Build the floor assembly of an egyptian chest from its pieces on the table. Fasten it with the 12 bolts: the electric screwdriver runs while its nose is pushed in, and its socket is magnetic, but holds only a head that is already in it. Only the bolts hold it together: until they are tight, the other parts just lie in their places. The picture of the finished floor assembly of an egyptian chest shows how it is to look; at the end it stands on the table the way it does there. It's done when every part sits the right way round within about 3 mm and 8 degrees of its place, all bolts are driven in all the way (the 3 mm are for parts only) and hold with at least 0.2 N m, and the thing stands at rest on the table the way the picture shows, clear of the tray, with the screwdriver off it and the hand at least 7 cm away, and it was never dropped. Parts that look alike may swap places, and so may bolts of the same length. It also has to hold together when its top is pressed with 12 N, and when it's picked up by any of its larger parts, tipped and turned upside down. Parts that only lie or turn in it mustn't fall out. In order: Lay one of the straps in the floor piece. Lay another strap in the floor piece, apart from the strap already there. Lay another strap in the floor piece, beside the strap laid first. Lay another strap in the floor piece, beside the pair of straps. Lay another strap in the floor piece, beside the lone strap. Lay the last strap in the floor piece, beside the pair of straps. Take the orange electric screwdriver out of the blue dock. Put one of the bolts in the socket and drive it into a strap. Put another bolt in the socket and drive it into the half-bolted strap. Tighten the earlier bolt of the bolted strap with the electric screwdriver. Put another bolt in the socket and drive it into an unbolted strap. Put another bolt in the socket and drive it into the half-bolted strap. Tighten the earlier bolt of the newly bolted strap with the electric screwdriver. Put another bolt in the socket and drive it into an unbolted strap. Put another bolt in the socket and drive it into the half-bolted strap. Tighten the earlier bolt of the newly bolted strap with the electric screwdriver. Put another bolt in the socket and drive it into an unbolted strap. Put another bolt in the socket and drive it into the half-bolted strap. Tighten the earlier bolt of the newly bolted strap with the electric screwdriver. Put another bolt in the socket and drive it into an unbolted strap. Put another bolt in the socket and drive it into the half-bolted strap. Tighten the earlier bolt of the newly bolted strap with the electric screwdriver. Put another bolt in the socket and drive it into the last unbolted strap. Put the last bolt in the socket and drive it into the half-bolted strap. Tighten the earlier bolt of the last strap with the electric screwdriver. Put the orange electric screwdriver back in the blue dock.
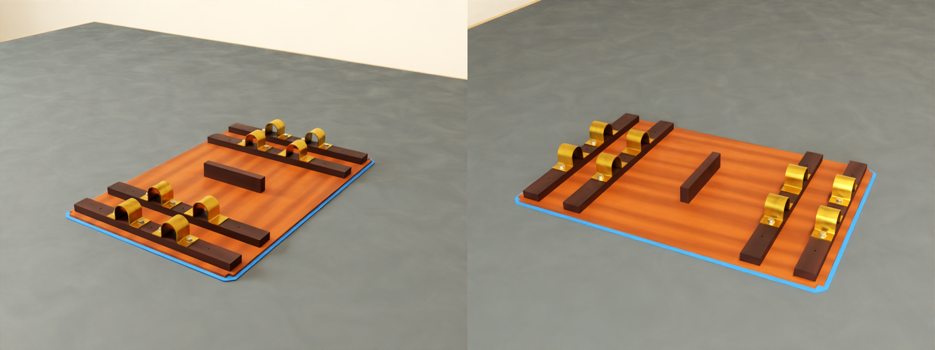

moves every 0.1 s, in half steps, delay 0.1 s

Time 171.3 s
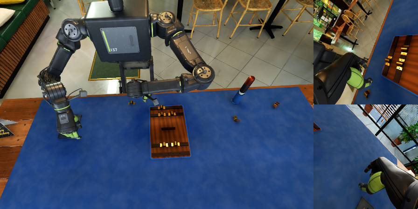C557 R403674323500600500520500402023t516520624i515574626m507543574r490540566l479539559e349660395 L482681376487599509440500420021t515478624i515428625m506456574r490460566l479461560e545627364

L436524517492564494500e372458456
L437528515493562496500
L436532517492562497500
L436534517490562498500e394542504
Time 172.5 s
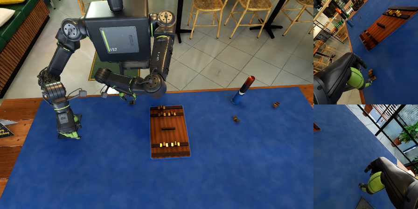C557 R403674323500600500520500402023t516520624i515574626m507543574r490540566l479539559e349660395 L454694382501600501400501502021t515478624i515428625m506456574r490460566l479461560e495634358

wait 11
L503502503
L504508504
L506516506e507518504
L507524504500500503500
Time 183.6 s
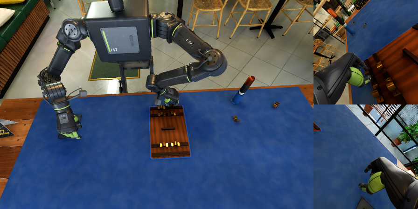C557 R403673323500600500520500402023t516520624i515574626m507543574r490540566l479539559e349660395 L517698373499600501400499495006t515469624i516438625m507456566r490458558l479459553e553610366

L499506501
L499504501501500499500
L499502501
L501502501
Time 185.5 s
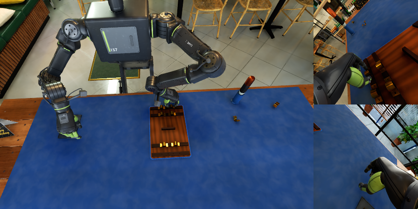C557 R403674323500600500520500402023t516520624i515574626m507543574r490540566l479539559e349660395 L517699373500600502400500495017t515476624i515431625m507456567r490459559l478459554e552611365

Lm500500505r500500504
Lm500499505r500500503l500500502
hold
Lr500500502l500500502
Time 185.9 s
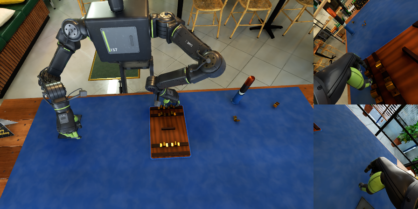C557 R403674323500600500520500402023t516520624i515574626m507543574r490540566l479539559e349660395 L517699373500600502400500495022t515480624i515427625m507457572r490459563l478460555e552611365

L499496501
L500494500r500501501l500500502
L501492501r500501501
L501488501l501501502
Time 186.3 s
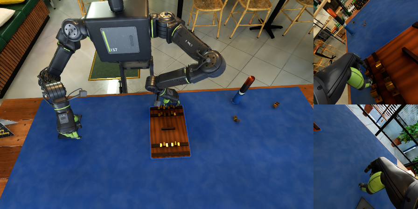C557 R403674323500600500520500402023t516520624i515574626m507543574r490540566l479539559e349660395 L517699373500600502400500495023t515480624i515427625m507456574r490459565l478460558e552611365

L500480503
L500474503
L500476503
L500484500
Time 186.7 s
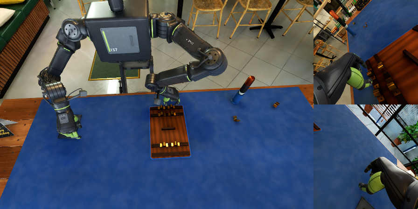C557 R403674323500600500520500402023t516520624i515574626m507543574r490540566l479539559e349660395 L517695373500600501400500495023t515480624i515427625m507456574r490460566l479461559e553608366

L501490501
hold
hold
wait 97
L500492503
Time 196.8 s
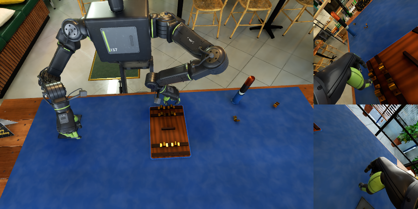C557 R403674323500600500520500402023t516520624i515574626m507543574r490540566l479539559e349660395 L517693373500600502400500495023t515480624i515427625m507456574r490460566l479461559e554607366

L500486503
L501474499
L500460494
L500446489
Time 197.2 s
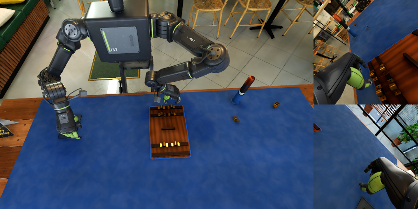C557 R403674323500600500520500402023t516520624i515574626m507543574r490540566l479539559e349660395 L517689372500600502400500495023t515480624i515427625m507456574r490460566l479461559e554605367

L500438483
L501436477
L501440475
L502454479
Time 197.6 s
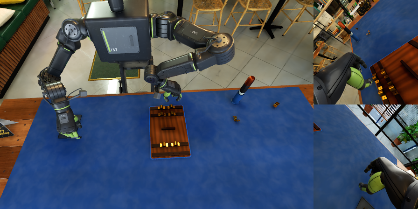C557 R403674323500600500520500402023t516520624i515574626m507543574r490540566l479539559e349660395 L517676368500600502400500495023t515480624i515427625m507456574r490460566l479461559e557597370

L502470487
L500484494
L499492499
hold
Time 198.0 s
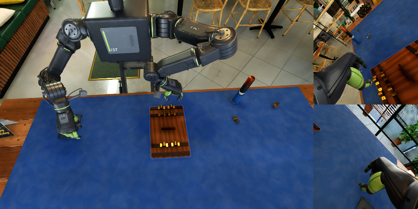C557 R403674323500600500520500402023t516520624i515574626m507543574r490540566l479539559e349660395 L517670365500600502400500495023t515480624i515427625m507456574r490460566l479461559e558592372

L501498501
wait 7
L496502504500498503500
L490504507501496507500
L484508510504494510500
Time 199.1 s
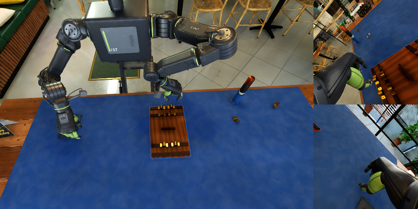C557 R403674323500600500520500402023t516520624i515574626m507543574r490540566l479539559e349660395 L517671366498600502400498494023t515480624i515427625m507456574r490460566l479461559e558592372

L478510512504490513500
L473514515507488516500e507524499
L467516518508486520500
L463516519508482523500e511534503
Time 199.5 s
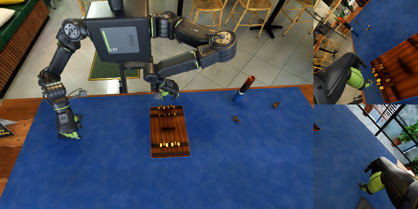C557 R403673323500600500520500402023t516520624i515574626m507543574r490540566l479539559e349660395 L510674369486599506402487485023t515480624i515427625m507456574r490460566l479461559e560597372

L457514522511478526500
L451514524513474529500e514542506
Re500500497 L446512524515470530500e517548509
L444508523516468532500e517550512
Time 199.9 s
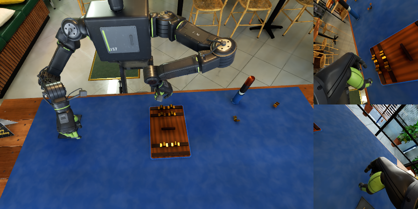C557 R403673323500600500520500402023t516520624i515574626m507543574r490540566l479539559e349659395 L498677373465593510411470465023t515480624i515427625m507456574r490460566l479461559e562606373

L440502521519464534500e518552516
Re501498499 L439494517520458536500e519550520
L439490514523456536500e521554525
L440482504526452536500e519552529
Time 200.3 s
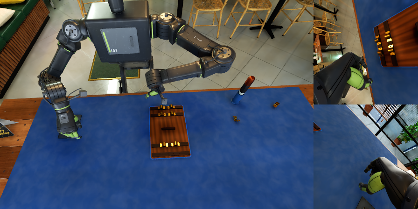C557 R403673323500600500520500402023t516520624i515574626m507543574r490540566l479539559e349661394 L486677377442581509432459439023t515480624i515427625m507456574r490460566l479461559e565614376

L445480497529448536500e520554533
L449472487532444536500e523552539
L457466478534440536500e522552543
L467462465536436535500e523548550
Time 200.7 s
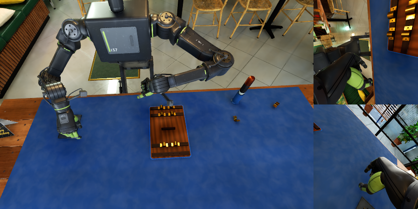C557 R403674323500600500520500402023t516520624i515574626m507543574r490540566l479539559e349660395 L473671374422562498473463411023t515480624i515427625m507456574r490460566l479461559e569625382

L480462456540436534500e523544553
L494462445542434532500e523540556
L510462432542432532500e521536560
L527464424543430531500e522530564
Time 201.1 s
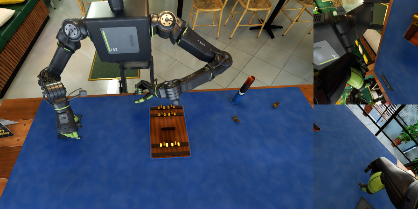C557 R403674323500600500520500402023t516520624i515574626m507543574r490540566l479539559e349660395 L470662362416547474526492404023t515480624i515427625m507456574r490460566l479461559e573635393

L542468422543430534500e521524566
L551472421539432535500e520520564
L563476421533434535500
L571482424529434533500e517508561
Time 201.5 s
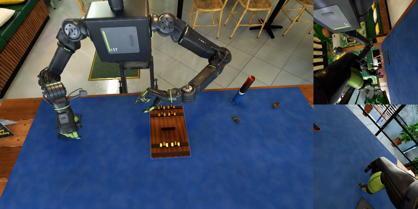C557 R403674323500600500520500402023t516520624i515574626m507543574r490540566l479539559e349660395 L482655341428539443569535437023t515480624i515427625m507456574r490460566l479461559e579640409

L582490427526432530500
L594500430525430526500
L606510429524428519500
L606514432520428512500
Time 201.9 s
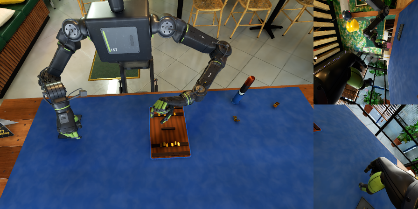C557 R403673323500600500520500402023t516520624i515574626m507543574r490540566l479539559e349660395 L500655327452541423580556479023t515480624i515427625m507456574r490460566l479461559e581640419

L595512440514430506500
L579508452511436500500
L572504462509442497500
L570504472509444495500
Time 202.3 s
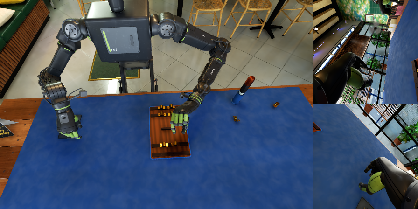C557 R403673323500600500520500402023t516520624i515574626m507543574r490540566l479539559e349660395 L522658314491549413576559526023t515480624i515427625m507456574r490460566l479461559e582640426

L571506482510446493500e493518507
L572506492511448495500
L574510502513450496500
L572510512514450498500e491516505
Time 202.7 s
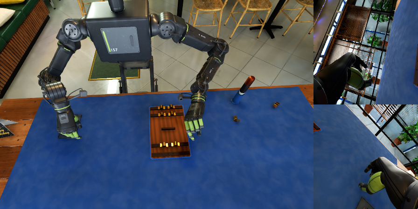C557 R403673323500600500520500402023t516520624i515574626m507543574r490540566l479539559e349660394 L539660311526556422562553558023t515480624i515427625m507456574r490460566l479461559e581643427

L570510519514452498500
L566510526514456498500
L561510533516456499500e493516504
L557510537516458499500
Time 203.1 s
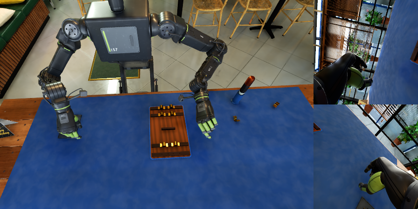C557 R403674323500600500520500402023t516520624i515574626m507543574r490540566l479539559e349660395 L558664317553565445534543584023t515480624i515427625m507456574r490460566l479461559e580646429

L550510541516462499500e491516503
L544508544516464499500
L540508545514466500500
L534508545514468500500e493510504
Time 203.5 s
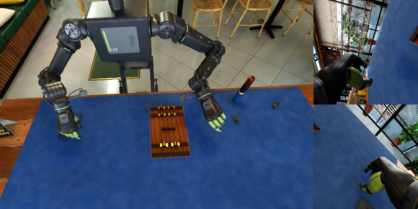C557 R403673323500600500520500402023t516520624i515574626m507543574r490540566l479539559e349660395 L568667325563570466512534593023t515480624i515427625m507456574r490460566l479461559e579648430

L529508545514472500500
L524506543513476499500
L522504540511478500500e496512501
L517502536511480500500
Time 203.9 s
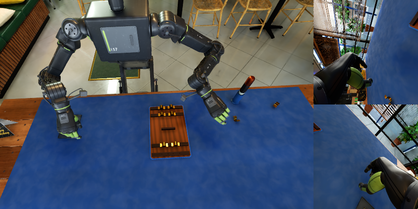C557 R403674323500600500520500402023t516520624i515574626m507543574r490540566l479539559e349660395 L575669337568572488491524597023t515480624i515427625m507456574r490460566l479461559e578650432

L513504534510482502500
L511502529508484500500
L508502523507488499500
L505498517504492499500
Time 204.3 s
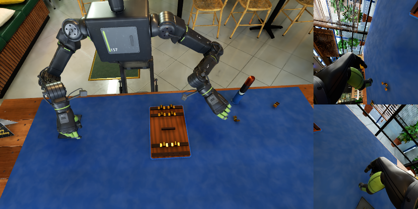C557 R403673323500600500520500402023t516520624i515574626m507543574r490540566l479539559e349660394 L578670343568573501480518596023t515480624i515427625m507456574r490460566l479461559e577650432

L504498513503494500500
L501498507
hold
hold
L499498501
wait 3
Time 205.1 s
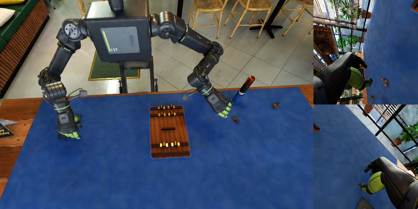C557 R403673323500600500520500402023t516520624i515574626m507543574r490540566l479539559e349660395 L578670345568573503477516596023t515480624i515427625m507456574r490460566l479461559e577650432

hold
L501502501t500496500i500504500
L508508503
L521518505t500496500i500504500
L535530505t500497500i500504500
L548544507t500497500i500504500
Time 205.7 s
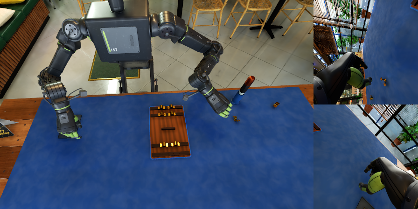C557 R403673323500600500520500402023t516520624i515574626m507543574r490540566l479539559e349660395 L581672345568573503477516596017t515476624i516431625m507456574r490460566l479461559e578650434

L558556509t500497500
L562560510t500501500i499500500
L558560511t500496499i500505499m500500499r500500499l500500499
L548554510500498500500t500495499i500506499m500500497r500500497l500500497
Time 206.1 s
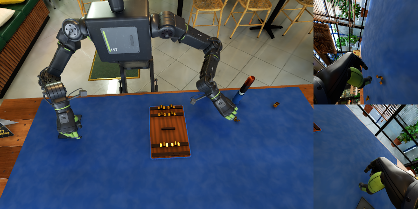C557 R403673323500600500520500402023t516520624i515574626m507543574r490540566l479539559e349660395 L593684347568573504477516596013t515473624i515434625m507456574r490460566l479461559e578649441

L535544505i501506499
L521530502t500496499m500500497r500500497l501500497
L508516503t499502501i499495501m499500502r500500502l500500502
L500506503t500503501i499495501r500500502l500500502
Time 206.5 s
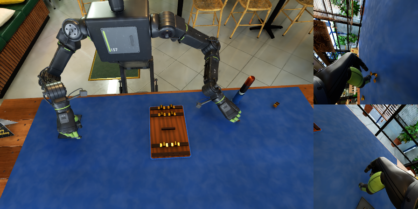C557 R403673323500600500520500402023t516520624i515574626m507543574r490540566l479539559e349660395 L601694348568573504476516596005t515468623i516440624m507456571r490460563l479461556e576651444

L499502501
Lm500500502r500500501l500500502
Lm500500501
Ll500500501
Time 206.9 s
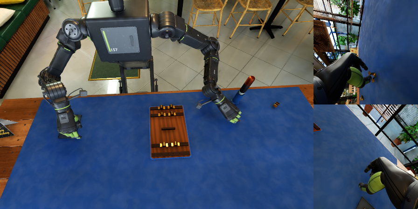C557 R403673323500600500520500402023t516520624i515574626m507543574r490540566l479539559e349660395 L601696348568573504476516596010t515471624i515436625m506456574r490460565l479461559e576652444

L499498501
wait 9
L499500501
L499504501
L499510501
L501514501
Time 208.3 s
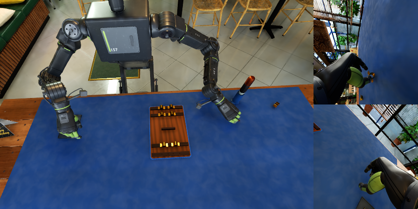C557 R403673323500600500520500402023t516520624i515574626m507543574r490540566l479539559e349660395 L601697348568573504476516596010t515471624i515436625m506456574r490460566l479461560e575652444

L501516501
L501516501
L503514503499502499500
L506508503
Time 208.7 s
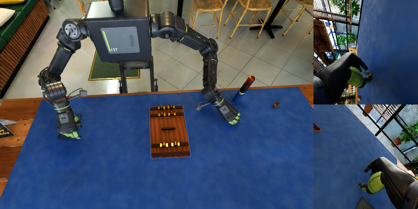C557 R403673323500600500520500402023t516520624i515574626m507543574r490540566l479539559e349660395 L602701348568573504477517596010t515471624i515436625m506456574r490460566l479461560e574654444

L510504504500500500500
L511500506
L513494505
L511490503
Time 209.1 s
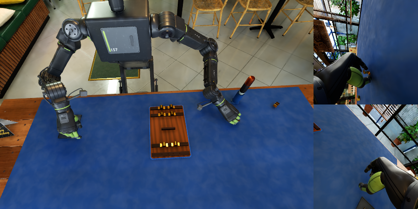C557 R403673323500600500520500402023t516520624i515574626m507543574r490540566l479539559e349660395 L604702349568573504477516596010t515471624i515436625m506456574r490460566l479461560e574654445

L511490503
L511492503
L513492505
L511492506
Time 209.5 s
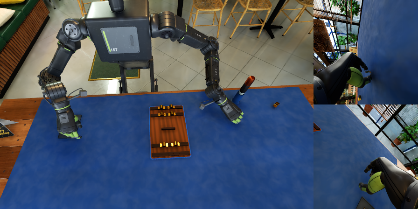C557 R403673323500600500520500402023t516520624i515574626m507543574r490540566l479539559e349660395 L607700350568573504477516596010t515471624i515436625m506456574r490460566l479461560e575652446

L511490503
L511490503t500504500i500495500e507486502
L507488504t500507500i500492500
L503484503
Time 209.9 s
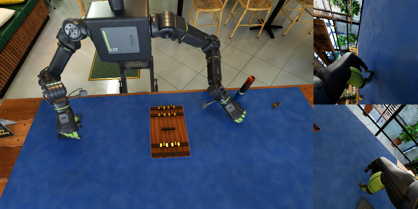C557 R403673323500600500520500402023t516520624i515574626m507543574r490540566l479539559e349660395 L610699350568573504477516596016t515475624i515432625m506456574r490460566l479461560e577649446

L500482500
L499484501
L496490501
L497494500
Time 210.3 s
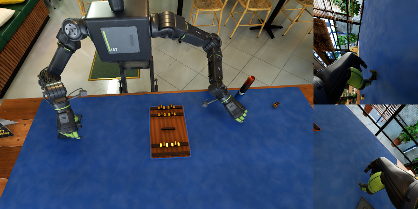C557 R403673323500600500520500402023t516520624i515574626m507543574r490540566l479539559e349660395 L610696350568573504477516596021t515478624i515428625m506456574r490460566l479461560e578648447

hold
L499496501
hold
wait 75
L497498497506498497500
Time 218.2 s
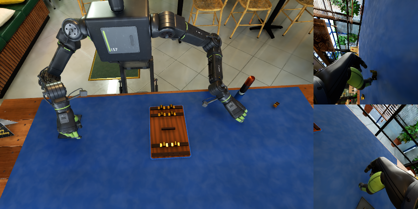C557 R403673323500600500520500402023t516520624i515574626m507543574r490540566l479539559e349660395 L610696350568573504477516596021t515478624i515428625m506456574r490460566l479461560e578647446

L496498493513494493500
L496498490517490492500
L495498489520488489500
L495500491519490491500
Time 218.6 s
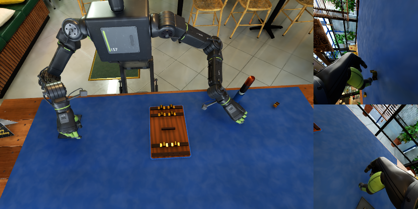C557 R403673323500600500520500402023t516520624i515574626m507543574r490540566l479539559e349660395 L610696349571569515472508596021t515478624i515428625m506456574r490460566l479461560e578648441

L495500491514494495500
L497500497509496497500
L497498500
L499498501501500499500
